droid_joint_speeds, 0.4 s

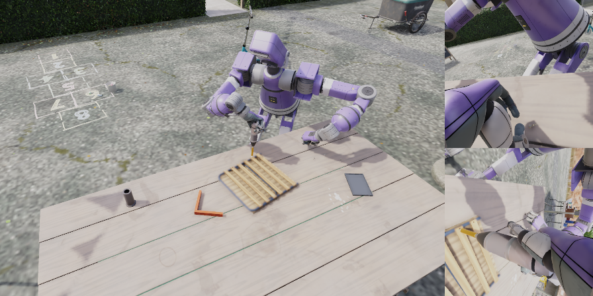R joints 98 18 -45 98 92 -86 -107, 514 73 199, 51 58 -64, -85 44 -28, 0, tips 71 93 79, 21 36 83, 5 38 73, -12 43 47. L joints 110 94 -99 123 -60 76 104, 244 299 28, -30 6 -95, 19 98 0, 5, tips 18 -33 107, 18 -61 108, 6 -43 74, -10 -40 66. Torso joints 314. Base. Camera 1595 383 1063, -69 -33 -64, -43 90 -1

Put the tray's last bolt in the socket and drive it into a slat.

[-0.02, 0.01, -0.01, 0.00, -0.01, 0.01, -0.02, 1.00, 0.000, 0.000, 0.000, 0.000, 0.000, 0.000, 0.000, 0.000, 0.000, 0.000, 0.000, 0.000, 0.00, 0.00, 0.00, 0.00, 0.00, 0.00, 0.00, 0.96, 0.000, 0.000, 0.000, 0.000, 0.000, 0.000, 0.000, 0.000, 0.000, 0.000, 0.000, 0.000, 0.000, 0.000, 0.000, 0.000]
